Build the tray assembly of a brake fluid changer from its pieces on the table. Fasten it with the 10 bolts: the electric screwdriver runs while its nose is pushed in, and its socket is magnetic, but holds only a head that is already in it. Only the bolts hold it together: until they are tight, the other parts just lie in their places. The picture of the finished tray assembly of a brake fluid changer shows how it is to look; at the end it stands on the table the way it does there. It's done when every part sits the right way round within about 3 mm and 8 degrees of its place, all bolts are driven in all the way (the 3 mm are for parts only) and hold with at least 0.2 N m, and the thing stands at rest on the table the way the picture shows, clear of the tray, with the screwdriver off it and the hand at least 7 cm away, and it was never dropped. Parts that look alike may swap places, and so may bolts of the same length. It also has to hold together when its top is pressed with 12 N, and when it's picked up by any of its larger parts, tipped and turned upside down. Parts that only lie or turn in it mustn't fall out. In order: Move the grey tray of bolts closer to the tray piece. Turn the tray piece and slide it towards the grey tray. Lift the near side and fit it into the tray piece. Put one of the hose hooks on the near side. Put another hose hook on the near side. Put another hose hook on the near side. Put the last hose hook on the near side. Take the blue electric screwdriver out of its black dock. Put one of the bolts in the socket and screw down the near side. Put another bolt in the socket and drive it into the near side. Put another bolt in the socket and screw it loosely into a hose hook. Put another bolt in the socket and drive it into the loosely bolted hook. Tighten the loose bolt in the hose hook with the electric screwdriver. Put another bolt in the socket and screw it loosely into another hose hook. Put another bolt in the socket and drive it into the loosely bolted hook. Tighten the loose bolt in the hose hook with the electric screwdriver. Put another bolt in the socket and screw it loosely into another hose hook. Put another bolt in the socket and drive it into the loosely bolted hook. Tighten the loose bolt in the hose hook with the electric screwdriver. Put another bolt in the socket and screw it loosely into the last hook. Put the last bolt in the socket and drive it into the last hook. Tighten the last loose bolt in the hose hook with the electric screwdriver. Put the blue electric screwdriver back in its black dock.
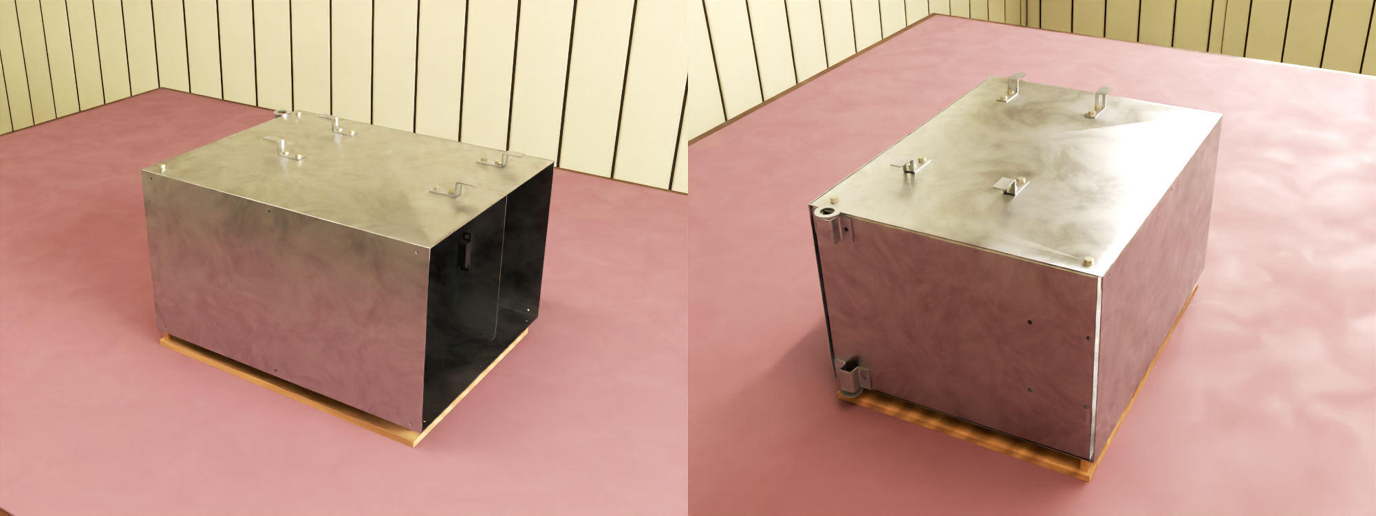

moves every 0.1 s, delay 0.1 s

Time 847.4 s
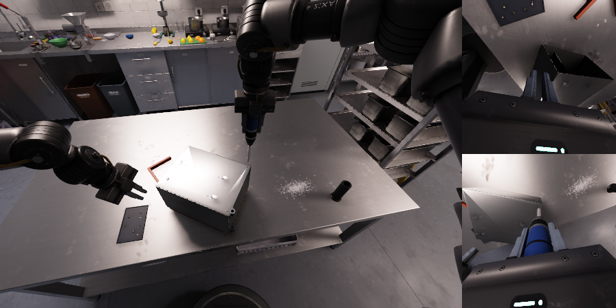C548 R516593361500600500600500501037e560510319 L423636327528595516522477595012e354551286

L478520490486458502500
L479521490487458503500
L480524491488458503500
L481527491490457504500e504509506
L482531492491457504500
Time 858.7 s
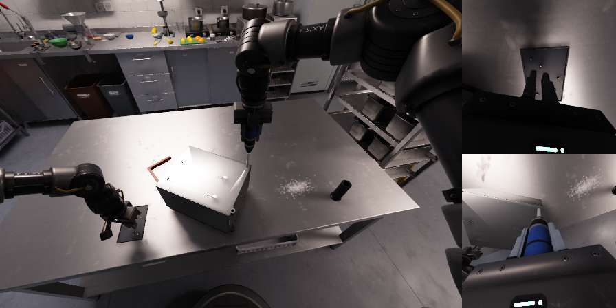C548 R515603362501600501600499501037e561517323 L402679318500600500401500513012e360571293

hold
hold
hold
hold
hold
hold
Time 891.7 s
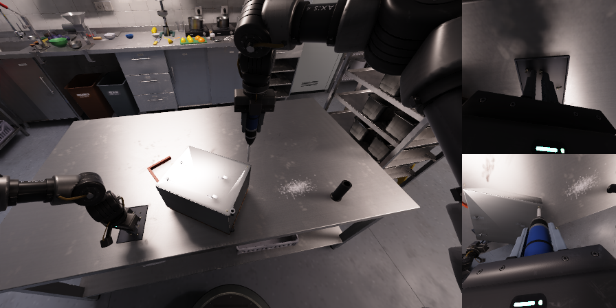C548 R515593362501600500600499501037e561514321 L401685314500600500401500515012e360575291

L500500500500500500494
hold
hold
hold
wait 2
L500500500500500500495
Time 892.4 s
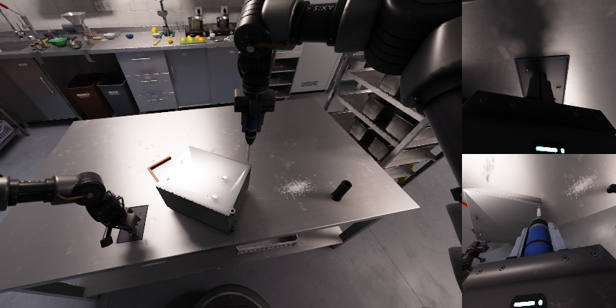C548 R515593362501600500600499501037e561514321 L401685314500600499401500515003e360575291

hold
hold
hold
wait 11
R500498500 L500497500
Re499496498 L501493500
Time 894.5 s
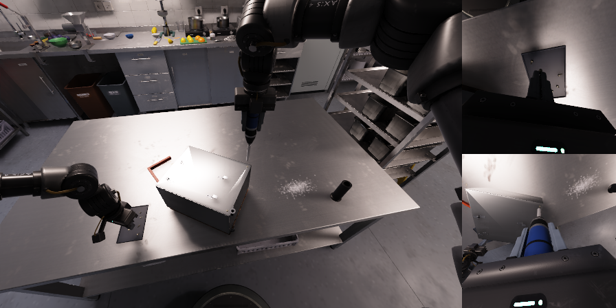C548 R515591361498600500600502500037e562511320 L403671316504600502406503535002e357567289

R500491497500500504500e509491495 L518459507506537495500
R500490497500500505500 L519463508507541495500e495480496
R500488497500500506500e516494496 L521466509508543496500
R500488496500500506500 L521468510509543496500
R500487496500500507500 L522470510511543497500
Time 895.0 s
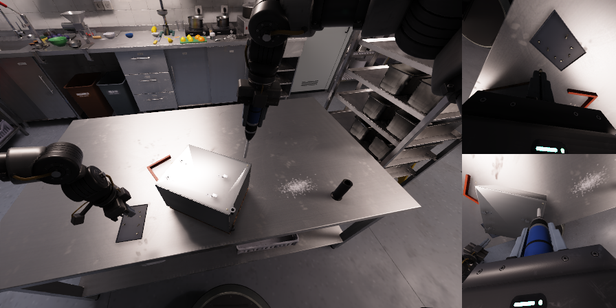C548 R515586360491600500600509501037e567508318 L412653320514599508445501583002e355557287

R500490495500500508500 L522475509512542497500
R499488495500500509500 L522475510513542498500
R499488494500500509500 L522477510514542499500
R499488494500500509500 L523479510515541499500
R499489494500500509500 L524479511517541499500
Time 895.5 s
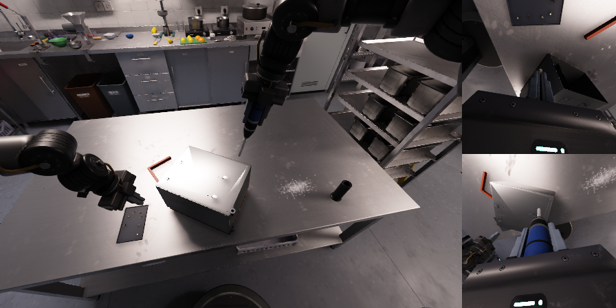C548 R515581358475597500597525501037e580509317 L424640325527595515522478595002e355552287

R498490493500500509500 L525480511518541500500
R497492493500500509500 L524481511519541501500e503494505
R497493493500500508500e520510500 L525482511520540502500
R496494494500500508500 L525483511521539502500e505496506
R497497493499500507500 L526485511521539503500
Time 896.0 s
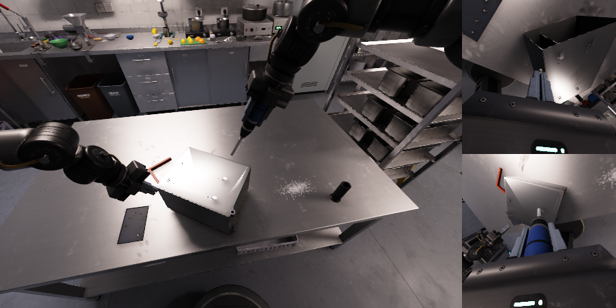C548 R513579354462592500592538500037e591513316 L437631331539589523576455547002e356551289

R496494495500500507500 L526482512522538503500
R497497494500500506500 L528484512524537504500
R496498495500500505500 L528485511525536504500
R497499495500500504500 L529485512525536505500
R497500496500500503500 L530487513526535505500e511499514
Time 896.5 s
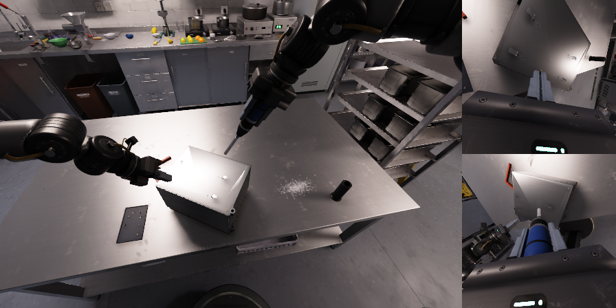C548 R511577352453588500588547500037e596516316 L449623337549582528587455479002e359550293

R497500497500500503500 L533487515527534506500
R497501498 L535488516528533506500
R499502499 L537490516529533507500
R499500500 L538491516528530506500
L540493516526527506500e524505522
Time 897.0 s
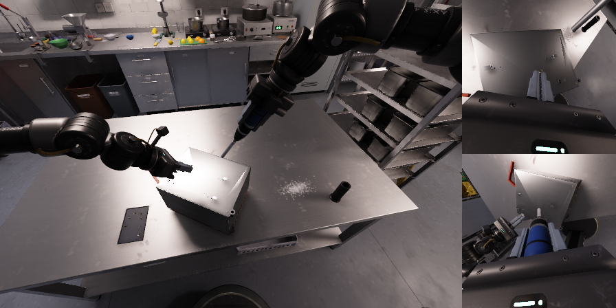C548 R510581351451587500587549500037e598520317 L468619345560572534555494417002e369554304

L540497515521521505500
R500499499 L536501513515515504500
L529502510510509502500
L521505506505504501500
L512504504502501500500
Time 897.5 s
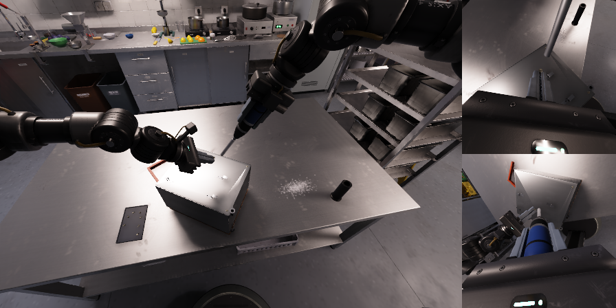C548 R510578351451587500587549500037e597518316 L485617351565567536533518407002e380554313

L506502502
L503501501
L502501500
hold
hold
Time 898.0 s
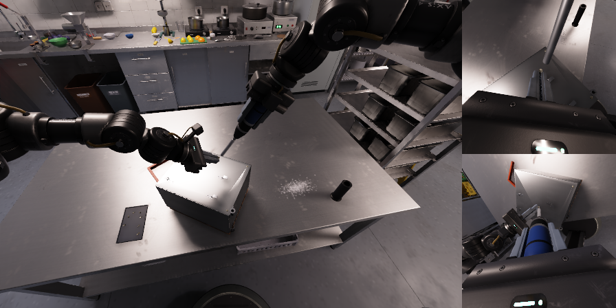C548 R510578351451587500587549500037e597518316 L487618352565567536533518407002e383555315

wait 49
R500499500
R499500500
R498501501
R496503502
R496505502
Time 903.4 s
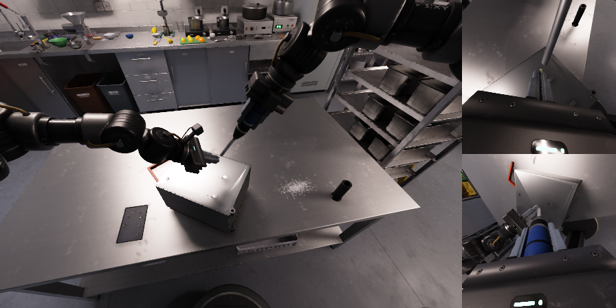C548 R509579352451587500587549500037e596519317 L487618352565567536533518407002e383555315

R496506501
R496506500 L500499499
R496505500
R497504499
R497504499
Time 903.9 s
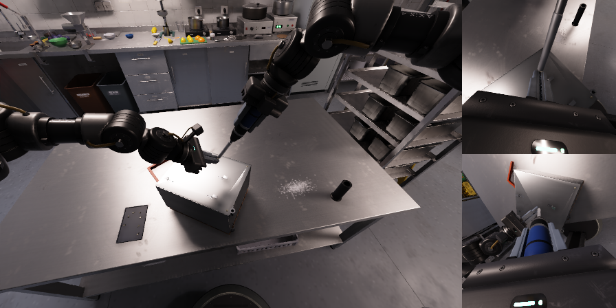C548 R507582352451587500587549500037e595521318 L487618352564567536533518407002e382555315

R497505499
R497505499
R497504499 L502496500
hold
hold
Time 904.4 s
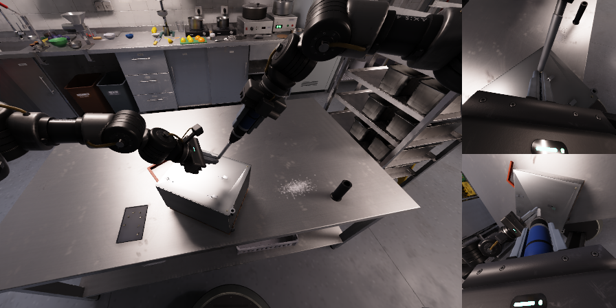C548 R506584352451587500587549500037e594521319 L486619352564568536533518407001e383555315

R498502499
hold
hold
hold
hold
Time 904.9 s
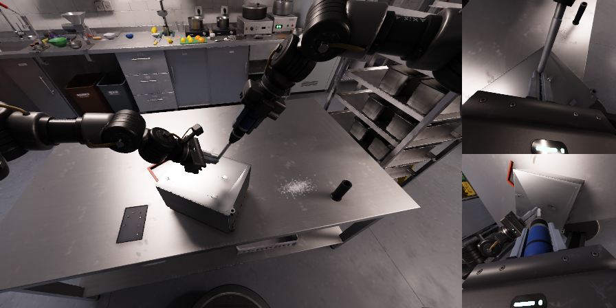C548 R506584352451587500587549500037e594521319 L486619352564568536533518407002e383555315

hold
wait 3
L502497500501501499515
L502497500501501499510
R499500499
R499499499
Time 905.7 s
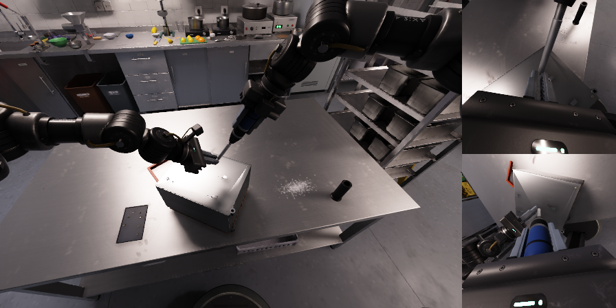C548 R506584352451587500587549500037e594522319 L487618352565567536532519407012e383555315

R501497499
R502496499 L500500499
R502495499
hold
R501497500
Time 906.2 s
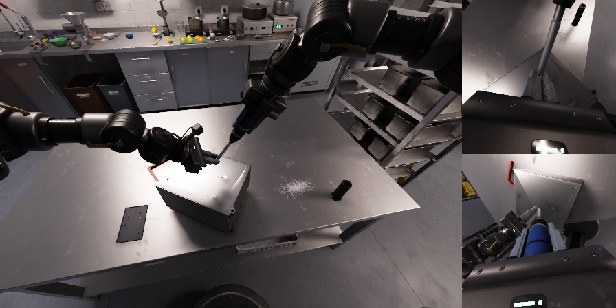C548 R506583352451587500587549500037e595521319 L487618352565567536532519407012e382555315

hold
R501498500
R502496499 L499502499
R502493499 L496504499
R497490498500500498500 L488508496
R491490497500500494500 L478511493499499500500
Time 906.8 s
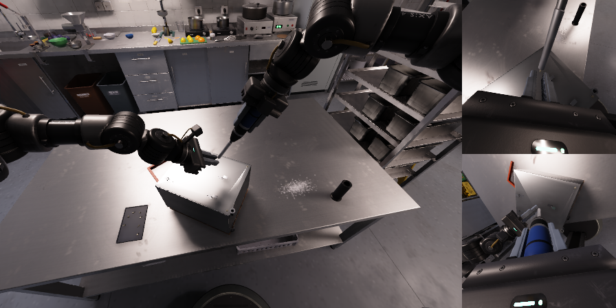C548 R507582352451587500587549500037e595521318 L486619352565567536532519407012e382556314

R480496496500500488500 L467512488497498501500e476501482
R472503495500500483500 L458510485496498503500
R470508494500500480500 L453507482494497504500
R472513494501500478500 L452506481492495505500
R476516495501500479500 L454504480490494506500
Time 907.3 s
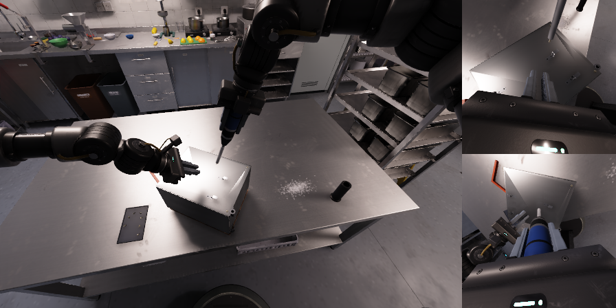C548 R495585350479598500598521500037e565511320 L465626344559573533536512408012e367557302

R479518495501500481500e425493487 L455505480489493507500
R484517497500500486500e443496486 L454507480489492508500e483485480
R489514499501500492500 L454508480488492509503
R495508499500500497500 L455509480488491510500
R500504500500500499500 L456512480487490511500
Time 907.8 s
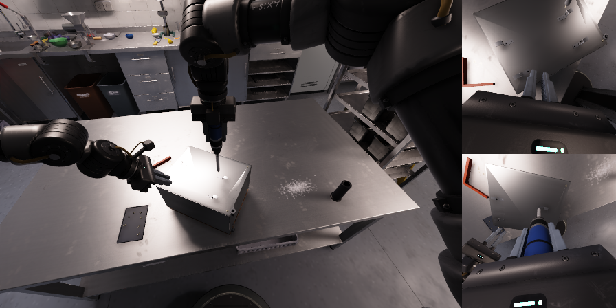C548 R488592349500600500600500500037e542509316 L444629336547585526546502411012e360551293

R502501500 L457516481488490511496
L456520481489490511500
R499499499 L458525481489489511500
L459528482489489511500e498502498
L464532483490490511500
